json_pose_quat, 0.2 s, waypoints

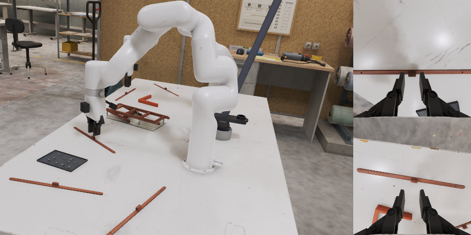R 615 -416 80, 0 0 -100, 12 -99 -1, 30. L 519 267 51, 0 0 -100, -84 54 0, 30. Camera -16 1429 593, 15 -93 -35, -97 -20 10
{"right": {"position": [0.615, -0.416, 0.080], "rotation": [0.002, -0.998, -0.058, 0.001], "gripper": 0.030}, "left": {"position": [0.519, 0.267, 0.051], "rotation": [0.000, -0.480, 0.877, 0.001], "gripper": 0.030}}

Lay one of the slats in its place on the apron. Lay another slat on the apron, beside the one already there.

{"right": {"position": [0.620, -0.418, 0.063], "rotation": [0.003, -1.000, 0.003, -0.001]}, "left": {"gripper": 0.031}}
